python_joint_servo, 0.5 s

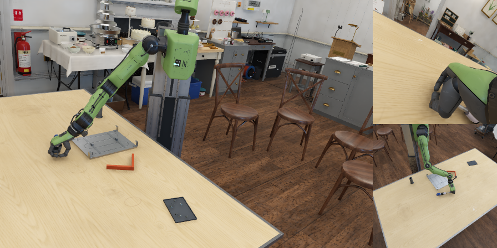R joints 7 40 66 -60 79, 440 -587 770, 8 -6 -99, 21 -98 7, 0, tips 18 38 106, 19 56 107, 6 43 69, -10 40 63. Torso joints 750. Base. Camera 1901 -328 1657, -89 21 -40, 16 98 15
arm.servo_j([0.116, 0.690, 1.149, -1.047, 1.379])
arm.gripper.move(0.000)
arm.move_thumb(0.018, 0.038, 0.106)
arm.move_index(0.019, 0.056, 0.107)
arm.move_middle(0.006, 0.043, 0.069)
arm.move_ring(-0.010, 0.040, 0.063)
torso.move(0.750)
base.move(0.000, 0.000, 0.000)

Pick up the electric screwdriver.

arm.gripper.move(0.003)
arm.move_thumb(0.018, 0.034, 0.107)
arm.move_index(0.018, 0.060, 0.108)
arm.move_middle(0.006, 0.044, 0.074)
arm.move_ring(-0.010, 0.040, 0.065)
